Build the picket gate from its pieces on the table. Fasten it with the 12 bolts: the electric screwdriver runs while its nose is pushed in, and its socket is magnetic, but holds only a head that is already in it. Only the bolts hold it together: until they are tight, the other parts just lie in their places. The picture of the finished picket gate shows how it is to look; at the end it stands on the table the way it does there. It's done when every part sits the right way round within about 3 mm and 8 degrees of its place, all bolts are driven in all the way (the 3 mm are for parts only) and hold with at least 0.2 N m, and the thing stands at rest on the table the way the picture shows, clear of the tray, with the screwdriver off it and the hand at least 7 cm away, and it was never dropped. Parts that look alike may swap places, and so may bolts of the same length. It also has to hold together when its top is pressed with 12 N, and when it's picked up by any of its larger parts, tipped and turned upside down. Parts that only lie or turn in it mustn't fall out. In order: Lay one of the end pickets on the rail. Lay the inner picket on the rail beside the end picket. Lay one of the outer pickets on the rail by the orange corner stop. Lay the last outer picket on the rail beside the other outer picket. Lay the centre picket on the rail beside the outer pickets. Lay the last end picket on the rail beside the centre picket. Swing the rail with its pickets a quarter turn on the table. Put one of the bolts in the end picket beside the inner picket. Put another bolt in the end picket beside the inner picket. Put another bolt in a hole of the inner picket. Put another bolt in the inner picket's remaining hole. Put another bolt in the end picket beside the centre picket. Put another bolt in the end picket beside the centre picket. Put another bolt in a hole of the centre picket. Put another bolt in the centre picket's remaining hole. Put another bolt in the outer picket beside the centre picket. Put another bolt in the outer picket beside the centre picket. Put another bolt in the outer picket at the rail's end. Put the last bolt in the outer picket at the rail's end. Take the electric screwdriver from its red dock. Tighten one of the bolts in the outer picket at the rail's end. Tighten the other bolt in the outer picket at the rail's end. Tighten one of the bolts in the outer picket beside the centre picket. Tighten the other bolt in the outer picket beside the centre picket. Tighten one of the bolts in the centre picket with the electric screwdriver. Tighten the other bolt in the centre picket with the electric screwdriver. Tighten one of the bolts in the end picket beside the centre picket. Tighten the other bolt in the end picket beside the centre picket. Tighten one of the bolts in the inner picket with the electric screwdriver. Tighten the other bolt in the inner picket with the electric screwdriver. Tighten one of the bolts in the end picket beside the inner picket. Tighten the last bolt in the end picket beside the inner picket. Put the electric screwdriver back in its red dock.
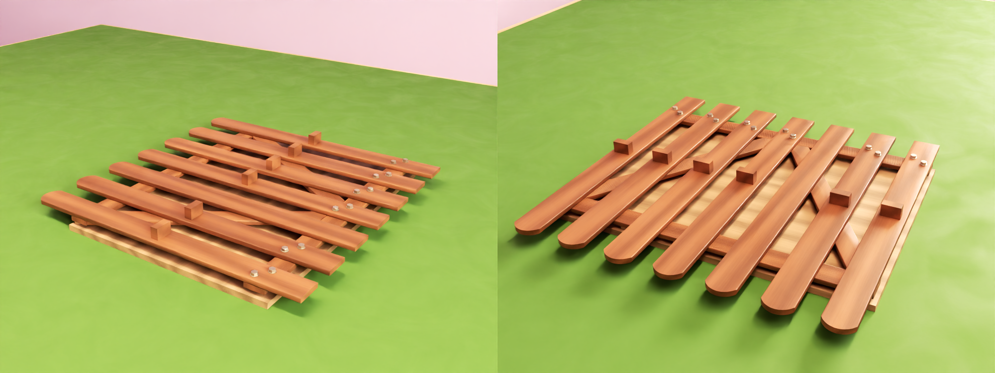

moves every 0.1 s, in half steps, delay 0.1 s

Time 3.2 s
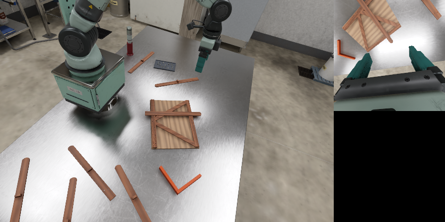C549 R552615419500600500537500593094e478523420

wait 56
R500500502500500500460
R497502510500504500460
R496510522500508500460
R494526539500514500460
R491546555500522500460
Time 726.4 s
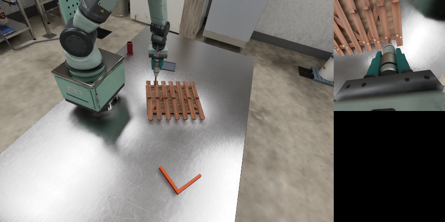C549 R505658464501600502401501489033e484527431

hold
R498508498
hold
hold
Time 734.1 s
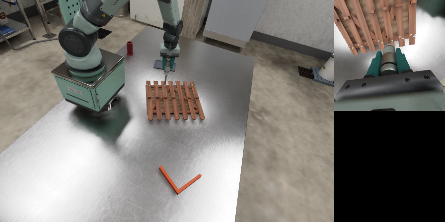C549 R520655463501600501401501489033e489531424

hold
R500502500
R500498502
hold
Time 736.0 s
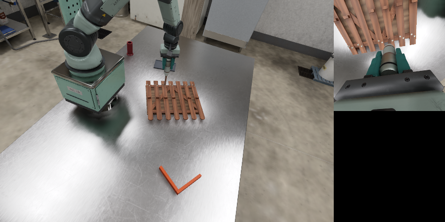C549 R520655464501600501401501489033e489531425

R498510498
hold
R498506500
hold
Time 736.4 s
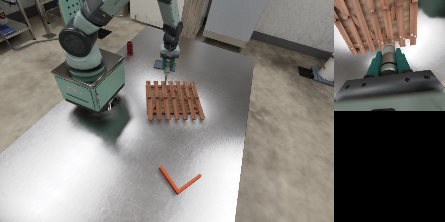C549 R520656464501600501401501489033e489532426

R500508500
hold
R498506500
R498508500
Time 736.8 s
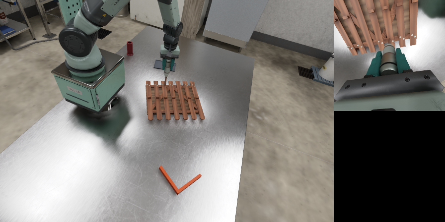C549 R520657464501600501401501489033e489532426

hold
hold
hold
R498508500
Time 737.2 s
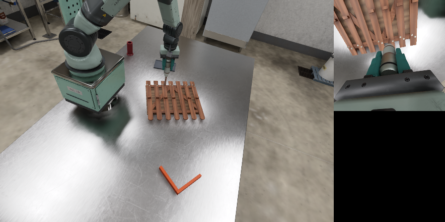C549 R520657464501600501401501489033e490532426

hold
hold
R498508498
hold
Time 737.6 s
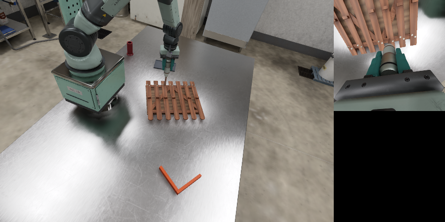C549 R520657464501600501401501489033e490532426

hold
R498508500500500502500
hold
R498508500
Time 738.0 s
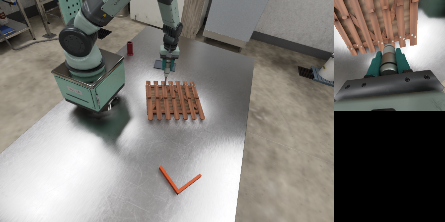C549 R520657464501600501401501489033e490532426

R498508500
hold
R498510500
hold
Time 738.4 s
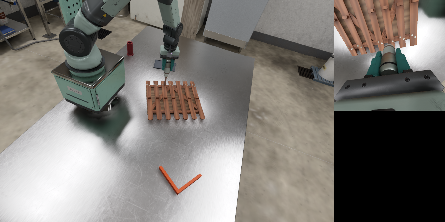C549 R520657464501600501401501489033e490532426

R498508500
hold
hold
hold
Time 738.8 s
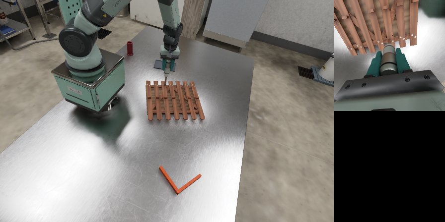C549 R520658464501600501401501489033e490533426

R498510500
hold
R498508500
hold
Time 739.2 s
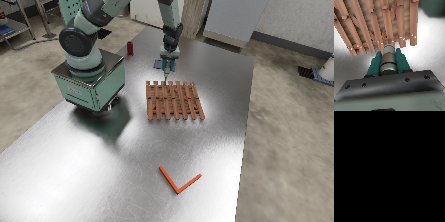C549 R520658464501600501401501489033e490533426

hold
hold
R498510500
hold
